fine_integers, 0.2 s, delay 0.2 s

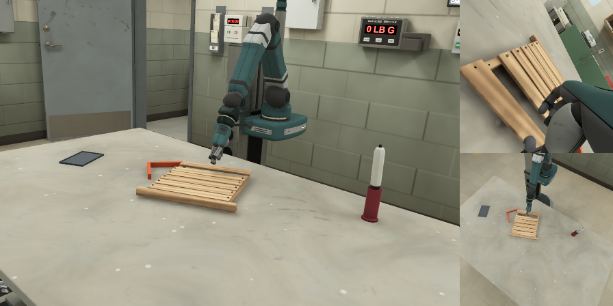R 131 -510 44, -19 -8 -98, 39 -92 -1, 26, tips 16 18 107, 16 75 108, 6 43 74. Base. Camera 977 -1580 501, -57 77 -29, 79 60 6
13138,-51013,4361,30275,6165,-3174,2644,1646,1802,10657,1621,7542,10751,644,4348,7419,0,0,0

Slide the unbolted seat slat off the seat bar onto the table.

13092,-51128,3244,30268,6163,-3177,2601,1673,1827,10658,1620,7497,10750,646,4350,7432,1,0,1
